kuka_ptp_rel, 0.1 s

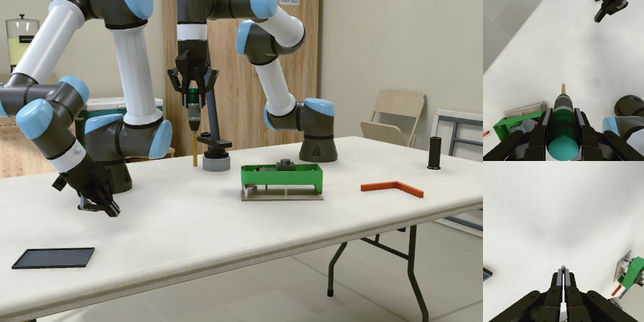R joints -44 17 112 100 70 -86, 497 -548 75, -10 56 -82, -57 64 51, 2. L joints 53 45 32 77 90 8, 419 -288 306, 0 1 -100, -71 -71 0, 33. Camera 1699 -909 452, -84 50 -21, 51 86 0

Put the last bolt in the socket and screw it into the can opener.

R: PTP_REL {A1 -0.43, A2 -0.10, A3 0.89, A4 -2.11, A5 -1.98, A6 5.61}
R: GRIP(0.0)
L: GRIP(23.4)
